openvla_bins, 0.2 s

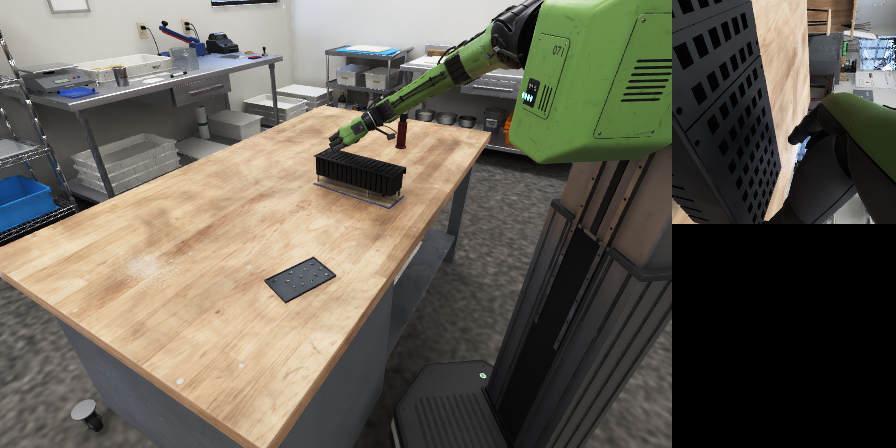R -7 -260 1290, -64 29 71, -58 44 -69, 66, tips 15 -8 124, 15 102 125, 6 44 73, -10 40 65. Base. Camera 606, 0 -84 -54

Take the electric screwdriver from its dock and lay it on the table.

128 121 123 119 135 117 185 128 128 128 128 128 128 128 128 128 128 128 128 128 128 128
